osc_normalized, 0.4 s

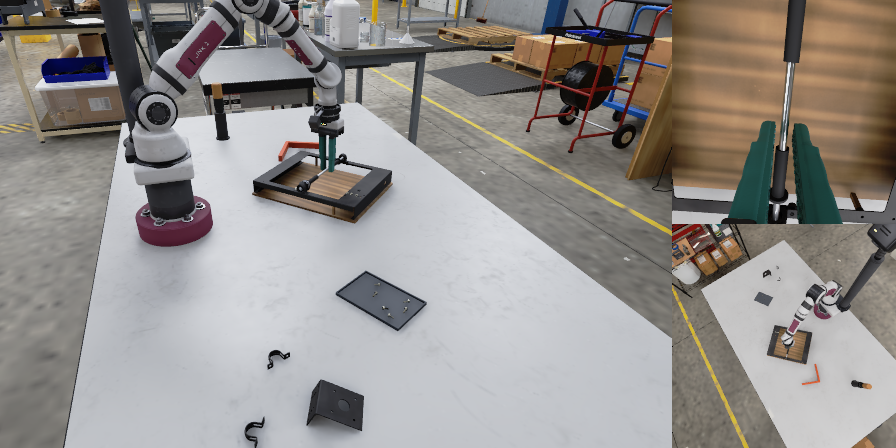R 415 99 62, 0 0 -100, -68 74 0, 14. Camera 53 -998 575, 29 81 -52, 94 -33 1

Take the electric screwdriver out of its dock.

[0.000, 0.000, 0.053, 0.000, 0.000, 0.000, 0.50]
